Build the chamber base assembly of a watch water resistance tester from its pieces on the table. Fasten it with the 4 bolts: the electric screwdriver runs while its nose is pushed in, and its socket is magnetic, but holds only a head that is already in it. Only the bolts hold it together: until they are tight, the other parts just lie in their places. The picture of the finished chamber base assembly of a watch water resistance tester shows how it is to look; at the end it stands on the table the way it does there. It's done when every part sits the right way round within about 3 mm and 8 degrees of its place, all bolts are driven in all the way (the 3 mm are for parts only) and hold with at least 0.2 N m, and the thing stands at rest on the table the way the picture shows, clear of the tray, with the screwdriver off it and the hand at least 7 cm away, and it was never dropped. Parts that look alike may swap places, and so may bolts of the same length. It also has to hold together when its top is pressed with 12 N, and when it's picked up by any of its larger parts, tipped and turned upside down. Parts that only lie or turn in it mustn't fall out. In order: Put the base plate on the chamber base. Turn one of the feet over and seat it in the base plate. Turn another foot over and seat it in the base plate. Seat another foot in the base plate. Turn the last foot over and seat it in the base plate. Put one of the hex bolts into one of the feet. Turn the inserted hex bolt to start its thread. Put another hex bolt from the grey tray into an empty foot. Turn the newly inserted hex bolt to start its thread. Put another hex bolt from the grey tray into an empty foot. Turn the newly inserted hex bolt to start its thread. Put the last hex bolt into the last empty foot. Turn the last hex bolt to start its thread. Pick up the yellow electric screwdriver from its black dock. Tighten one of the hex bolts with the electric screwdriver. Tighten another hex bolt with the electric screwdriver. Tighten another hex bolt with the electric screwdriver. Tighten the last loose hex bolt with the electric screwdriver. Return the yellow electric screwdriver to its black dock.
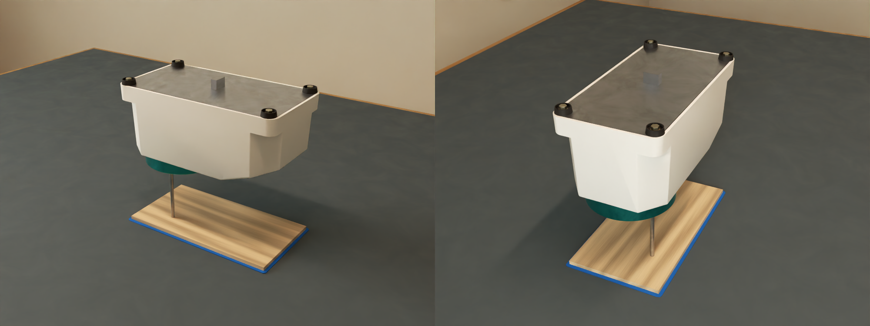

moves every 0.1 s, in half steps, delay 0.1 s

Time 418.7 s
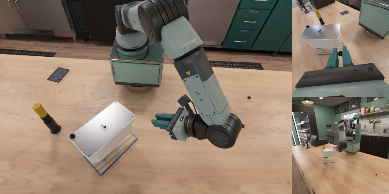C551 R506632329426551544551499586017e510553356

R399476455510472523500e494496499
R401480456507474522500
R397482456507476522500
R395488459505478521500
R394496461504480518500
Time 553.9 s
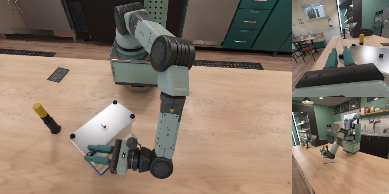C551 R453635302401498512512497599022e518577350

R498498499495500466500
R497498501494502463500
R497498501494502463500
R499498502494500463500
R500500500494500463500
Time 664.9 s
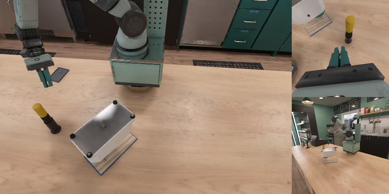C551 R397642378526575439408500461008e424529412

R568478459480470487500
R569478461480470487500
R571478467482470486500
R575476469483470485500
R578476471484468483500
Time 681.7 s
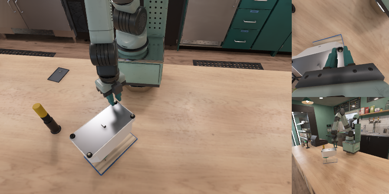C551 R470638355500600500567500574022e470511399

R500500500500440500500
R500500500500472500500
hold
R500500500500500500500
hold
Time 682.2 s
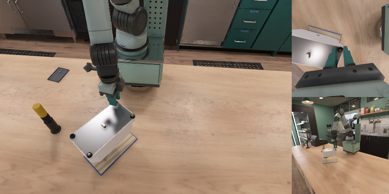C551 R470638355500600500529500596022e467511399

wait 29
R498498499
hold
hold
hold
hold
hold
hold
hold
hold
hold
hold
hold
hold
hold
hold
hold
hold
hold
R500500500500500500495
hold
R500500500500500500495
R500500500500500500495
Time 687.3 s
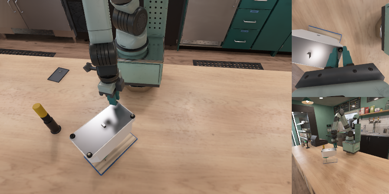C551 R470638355500600500529500596017e467511400

hold
R500500500500500500495
R500500500500500500504
R500500500500500500504
hold
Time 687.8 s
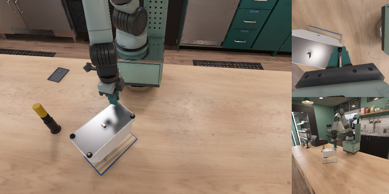C551 R470638355500600500529500596012e467511400

R500500500500500500504
R500500500500500500504
hold
R500502500
hold
R500504500
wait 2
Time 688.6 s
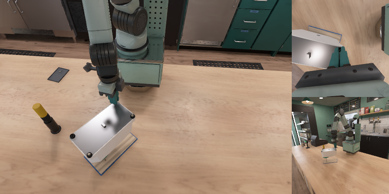C551 R470638355500600500529500596007e466511399

R500502500
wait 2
R500502500500490500500
R500502500500468500500
R500502500500444500500
R500502500500424500500
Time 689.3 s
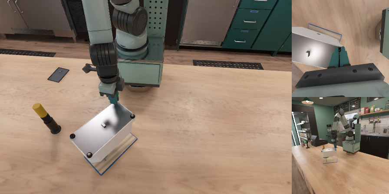C551 R470638355500600500523500597007e466511400

R500502500500410500500
R500502500500402500500
R500502500500402500500
R500502500500404500500
R500502500500404500500
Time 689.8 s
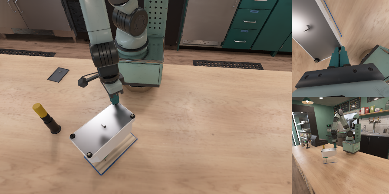C551 R470638355500600501449499586007e460512400

R500502500500402500500
R500504500500402500500
R500502500500402500500
R500502500500408500500
R500502500500424500500
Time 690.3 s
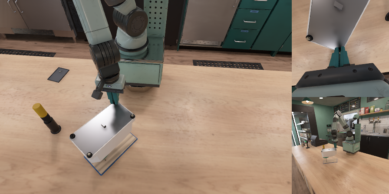C551 R470638355499600500400499505007e451515402

R498502499500458500500
R498502499500508500500
R498502499500552500500
R500502500500580500500
R500502500500592500500
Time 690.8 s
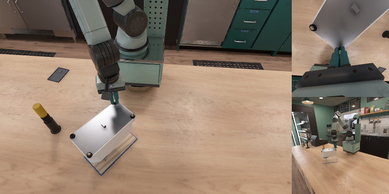C551 R470638355500600500401500487007e448516402

R500502500500598500500
R500502500500596500500
R500502500499596502500
R500502500500596500500
R500502500500598500500
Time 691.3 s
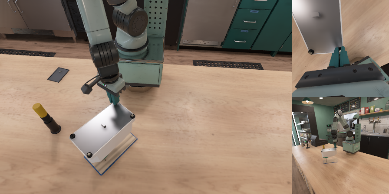C551 R470638355500600500425500567007e458513401

R500502500500596500500
R500502500500594500500
R500502500500594500500
R500502500500596500500
R500502500500594500500
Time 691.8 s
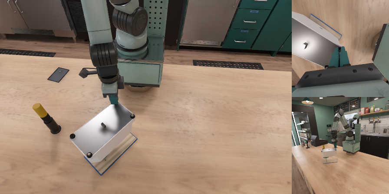C551 R470638355500600500505500600007e465511400

R500504500500596500500
R501504498500596500500
R501502498500598500500
R501502498498594499500
R501502498498594499500
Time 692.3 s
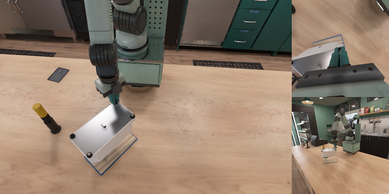C551 R470638355500600501580500560007e471511398

R501502498500596500500
R501502498500596500500
R501502498498594499500
R501500498498596499500
R501500498500596500500
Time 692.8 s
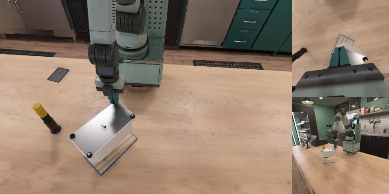C551 R470638355500600500597500477007e476510398

R501502498500598500500
R501502498499596502500
R500502500499594502500
R500502500498594499500
R500502500498594499500
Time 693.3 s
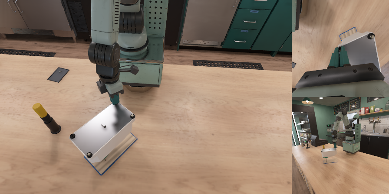C551 R470638355499600500544501410007e482510396

R500502500500594500500
R500502500500594500500
R500502500500594500500
R500502500500596500500
R500502500500596500500
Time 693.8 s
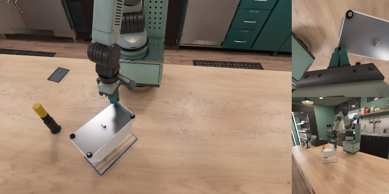C551 R470638355500600500467500406007e488511395

R500502500500594500500
R500502500500594500500
R500502500500594500500
R500502500500594500500
R500502500500588500500
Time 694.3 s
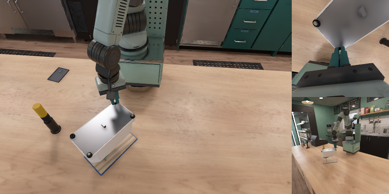C551 R470639355500600500403500474007e495512394

R503502499500576500500
R503502499500552500500
R500502500500524500500
hold
hold
